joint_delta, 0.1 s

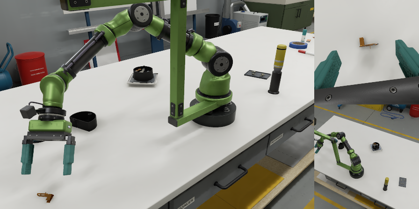R joints -61 55 26 73 8 45 93, 25 608 821, -45 42 -79, 70 71 -2, 94. Camera -573 751 1269, 69 -58 -44, -65 -76 -2

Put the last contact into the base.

R497513518492467482528500
